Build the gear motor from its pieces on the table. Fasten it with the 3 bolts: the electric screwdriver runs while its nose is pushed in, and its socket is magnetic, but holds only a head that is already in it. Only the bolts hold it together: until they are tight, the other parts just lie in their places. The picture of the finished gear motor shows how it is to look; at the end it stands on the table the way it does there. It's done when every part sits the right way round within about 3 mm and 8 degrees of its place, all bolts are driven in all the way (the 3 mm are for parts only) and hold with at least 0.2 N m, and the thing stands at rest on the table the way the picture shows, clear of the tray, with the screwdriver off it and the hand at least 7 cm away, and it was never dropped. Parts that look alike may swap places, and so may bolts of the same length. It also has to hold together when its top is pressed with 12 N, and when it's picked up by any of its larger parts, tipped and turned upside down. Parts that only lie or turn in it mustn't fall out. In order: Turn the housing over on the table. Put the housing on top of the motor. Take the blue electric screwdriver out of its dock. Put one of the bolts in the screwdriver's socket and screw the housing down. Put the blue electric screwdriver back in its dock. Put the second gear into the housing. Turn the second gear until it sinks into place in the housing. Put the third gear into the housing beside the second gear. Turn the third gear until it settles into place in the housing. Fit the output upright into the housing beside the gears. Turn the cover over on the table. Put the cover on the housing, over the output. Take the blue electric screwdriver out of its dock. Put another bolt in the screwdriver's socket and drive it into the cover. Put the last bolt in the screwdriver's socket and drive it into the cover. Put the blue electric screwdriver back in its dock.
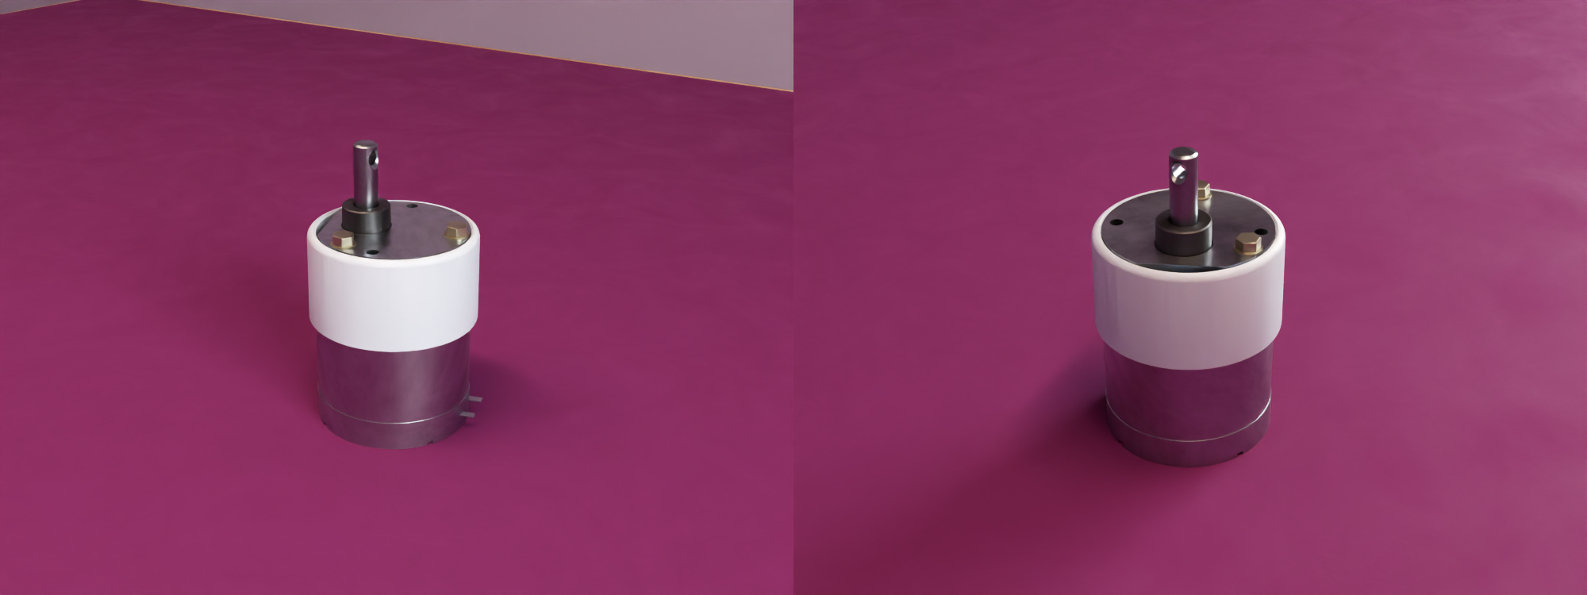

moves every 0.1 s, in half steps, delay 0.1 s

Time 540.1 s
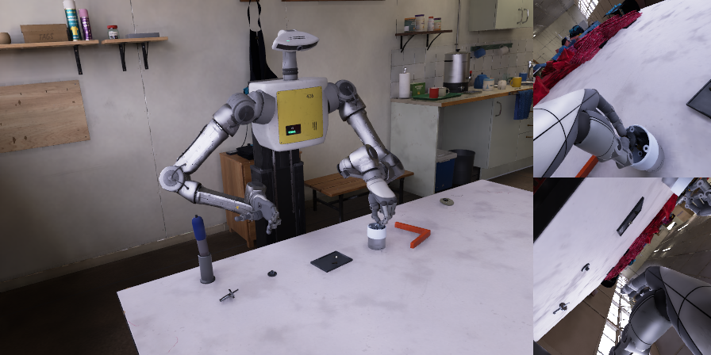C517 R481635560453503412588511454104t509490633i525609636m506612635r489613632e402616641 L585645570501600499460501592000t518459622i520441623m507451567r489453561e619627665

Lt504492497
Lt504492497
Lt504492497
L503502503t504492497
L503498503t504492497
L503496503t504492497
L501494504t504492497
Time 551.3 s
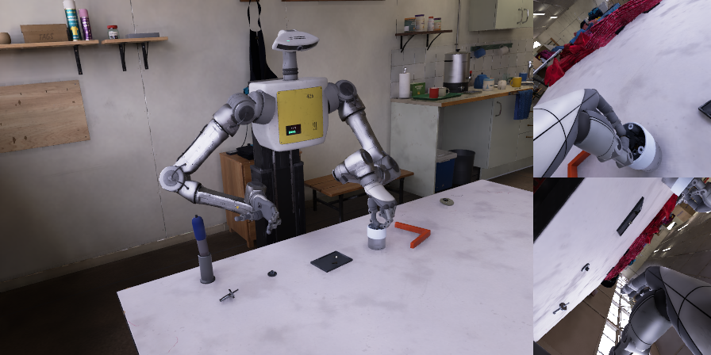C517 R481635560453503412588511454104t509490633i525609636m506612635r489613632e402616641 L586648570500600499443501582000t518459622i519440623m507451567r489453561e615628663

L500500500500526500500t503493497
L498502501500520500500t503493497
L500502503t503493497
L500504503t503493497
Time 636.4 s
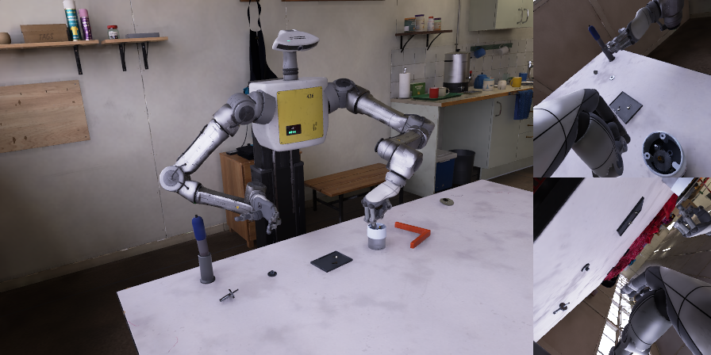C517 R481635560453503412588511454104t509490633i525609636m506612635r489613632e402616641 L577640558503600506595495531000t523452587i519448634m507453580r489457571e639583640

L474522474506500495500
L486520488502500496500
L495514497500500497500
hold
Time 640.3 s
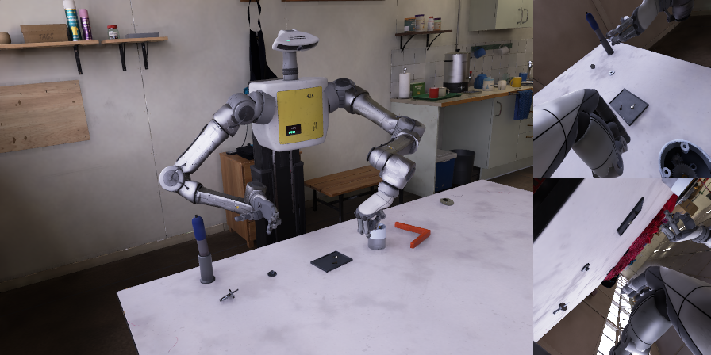C517 R481635560453503412588511454104t509490633i525609636m506612635r489613632e402616641 L572645553507599511595490530000t523452587i519448634m507453580r489457571e627583631

L505482509497500503500
L513476523495500504500e535492518
L521474539494500505500
L535476556491500505500
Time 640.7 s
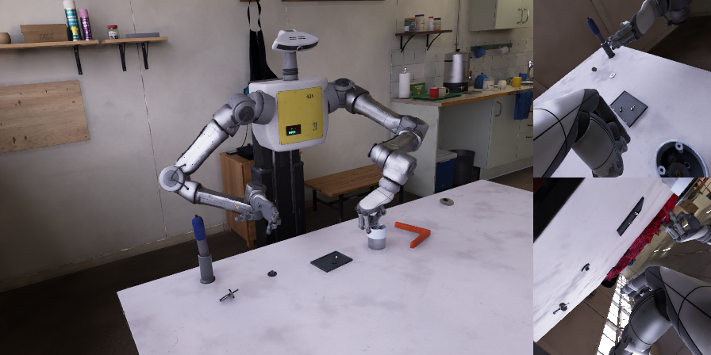C517 R481635560453503412588511454104t509490633i525609636m506612635r489613632e402616641 L574642556505600508595492530000t523452587i519448634m507453580r489457571e631582633

L545482569491500508500
L548494569491500508500
L543504563492500506500
L531510545495500504500
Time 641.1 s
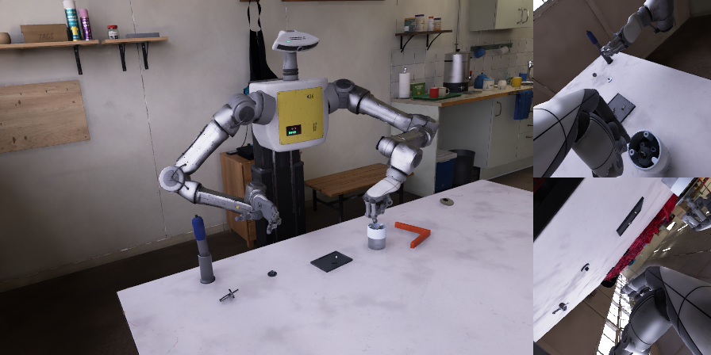C517 R481635560453503412588511454104t509490633i525609636m506612635r489613632e401616641 L582640569501600501595499531000t523452587i519448634m507453580r489457571e646584647

L517510527498500504500
L507506512
hold
hold
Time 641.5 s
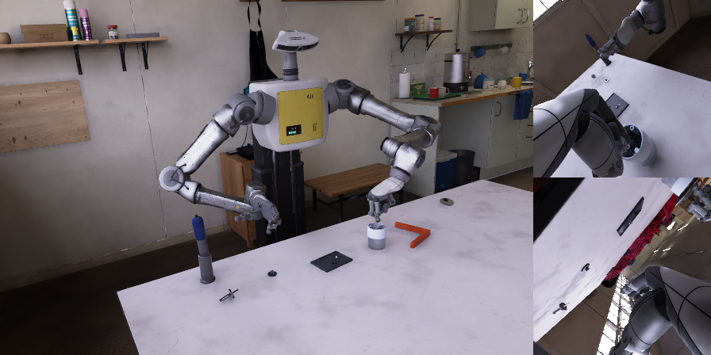C517 R481635560453503412588511454104t509490633i525609636m506612635r489613632e401616641 L585641573499600499595501531000t523452587i519448634m507453580r489457571e651586655

hold
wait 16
L500500503
L501504504
L501510504
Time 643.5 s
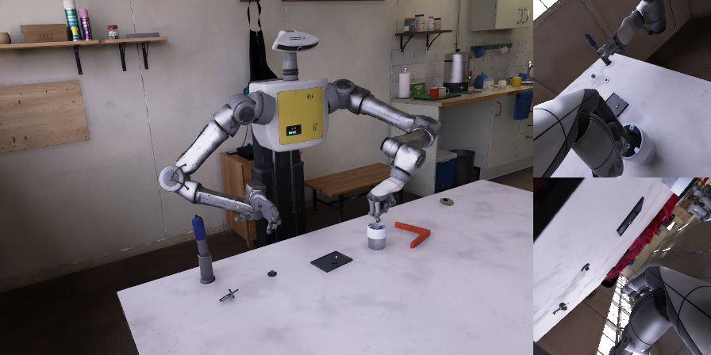C517 R481635560453503412588511454104t509490633i525609636m506612635r489613632e401616641 L585642573499600499595501531000t523452587i519448634m507453580r489457571e651586655

L503516503
L500520503
L498518504
L498514504
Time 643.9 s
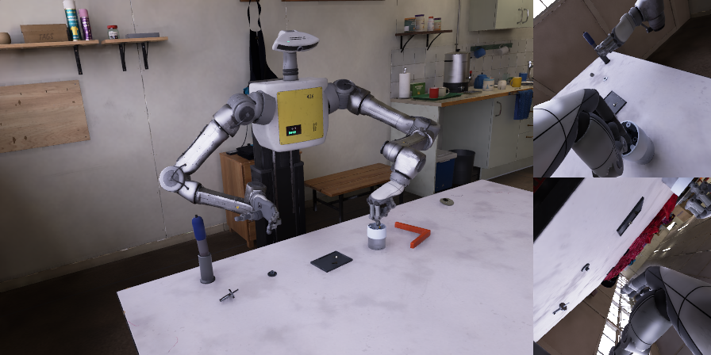C517 R481635560453503412588511454104t509490633i525609636m506612635r489613632e401616641 L585645573499600499595501531000t523452587i519448634m507453580r489457571e650588655

L500508503
L501504502
L501502502
L501502504
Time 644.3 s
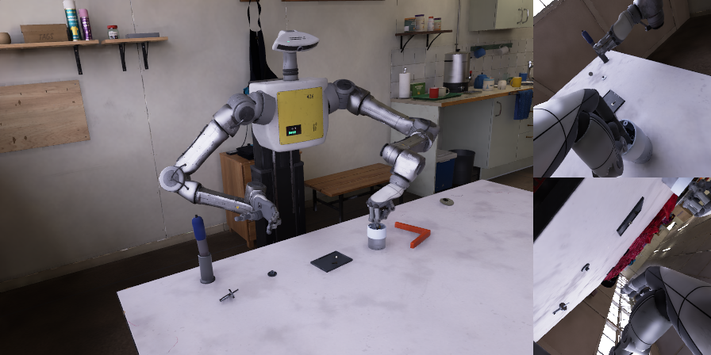C517 R481635560453503412588511454104t509490633i525609636m506612635r489613632e401616641 L585647574499600499595501531000t523452587i519448634m507453580r489457571e650589655

L500500503
L500500503
L497500503
L497500503
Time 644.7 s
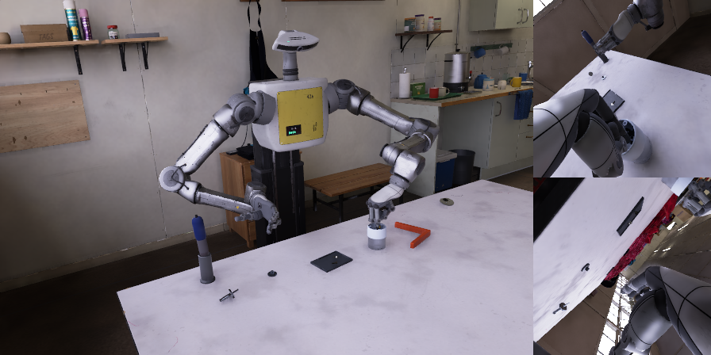C517 R481635560453503412588511454104t509490633i525609636m506612635r489613632e401616641 L585647574499600499595501531000t523452587i519449634m507453580r489457571e650589655

L496500501
hold
L497498500
L497498500
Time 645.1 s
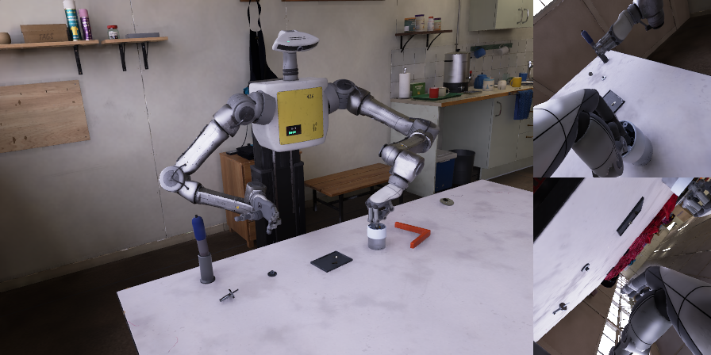C517 R481635560453503412588511454104t509490633i525609636m506612635r489613632e402616641 L585647574499600499595501531000t523452587i519450634m507453580r489457571e650590655

L497500500
hold
L500500500
L499500498
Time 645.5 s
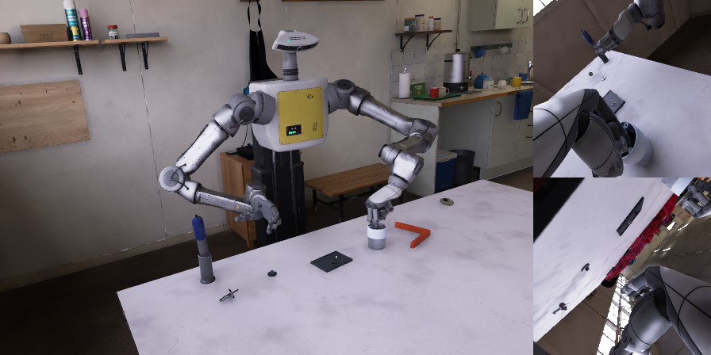C517 R481635560453503412588511454104t509490633i525609636m506612635r489613632e402616641 L584647573499600499595501531000t523452587i519450634m507453580r489457571e649590654

Li500497501
L497500500
L497500500
L499500498i499495501
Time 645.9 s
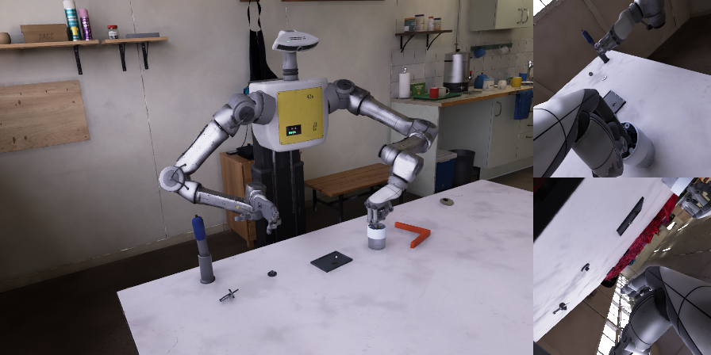C517 R481635560453503412588511454104t509490633i525609636m506612635r489613632e402616641 L584647573499600499595501531000t523452587i519451634m507453580r489457571e649590654

hold
hold
Li498491503
Li499496502
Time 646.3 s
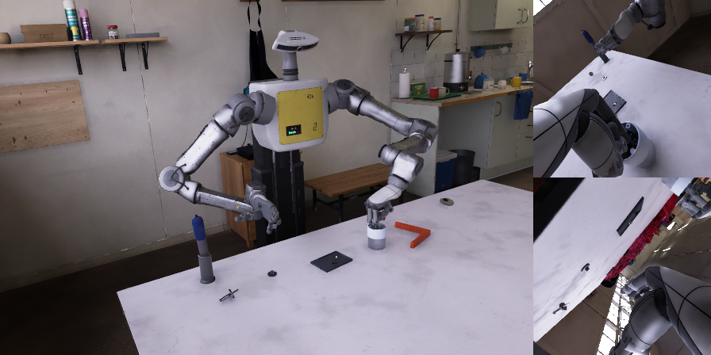C517 R481635560453503412588511454104t509490633i525609636m506612635r489613632e402616641 L583647572499600499595501531000t523452587i519449634m507453580r489457571e648590653

Li498491503
L500502503i499496501
Li499498500
L501502504i500502499
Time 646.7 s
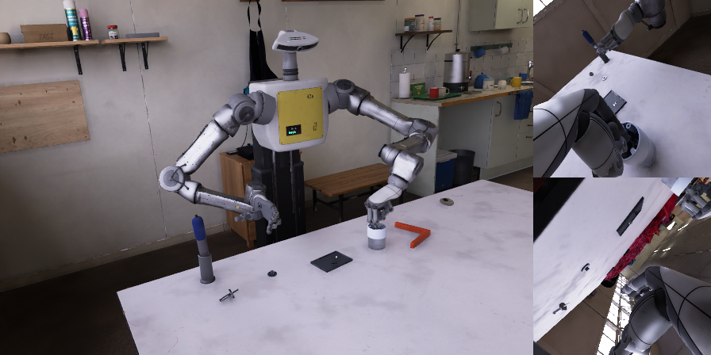C517 R481635560453503412588511454104t509490633i525609636m506612635r489613632e402616641 L584647572499600499595501531000t523452587i518446635m507453580r489457571e648589653

L502502506i500503499
Li500504499
L503500507i501505498
Li500501499
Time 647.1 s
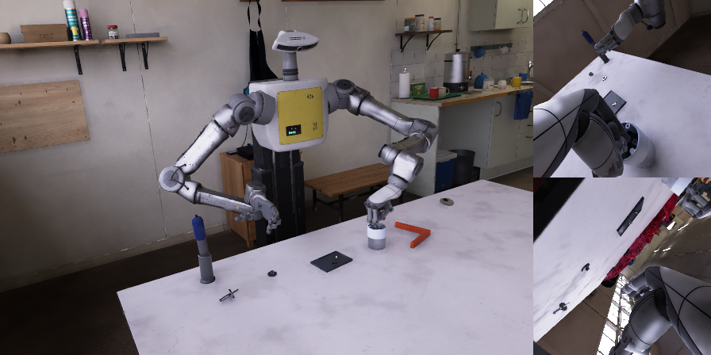C517 R481635560453503412588511454104t509490633i525609636m506612635r489613632e402616641 L583647572499600499595501531000t523452587i518448634m507453580r489457571e649590654

L505500506i500503499
L504498505i500499501
Li500499501
L502498506
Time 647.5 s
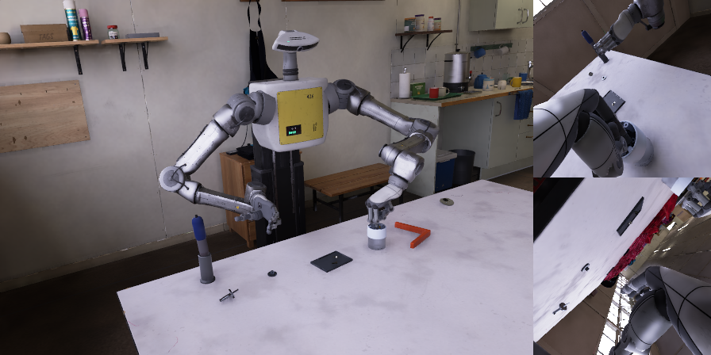C517 R481635560453503412588511454104t509490633i525609636m506612635r489613632e401616641 L584647573499600499595501531000t523452587i519450634m507453580r489457571e649590655

L504498505
hold
L503498503
L504498505
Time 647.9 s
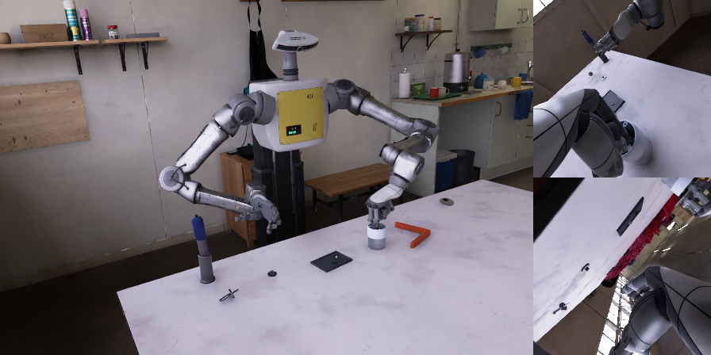C517 R481635560453503412588511454104t509490633i525609636m506612635r489613632e401616641 L585647574499600499595501531000t523452587i519449634m507453580r489457571e650590655

L505498503
L505498503i500499500
hold
hold
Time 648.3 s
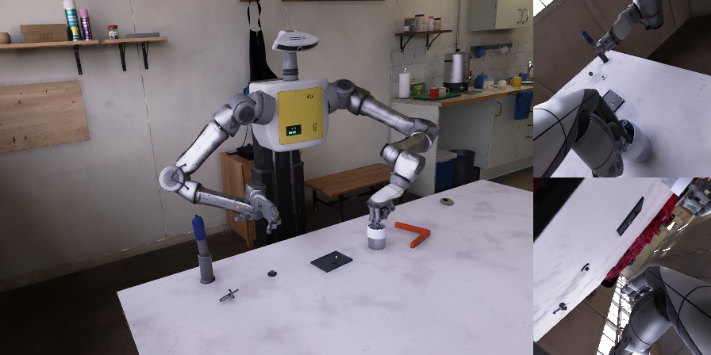C517 R481635560453503412588511454104t509490633i525609636m506612635r489613632e401616641 L586647574499600499595501531000t523452587i519449634m507453580r489457571e650589655

Li500502500
hold
hold
Li499500500
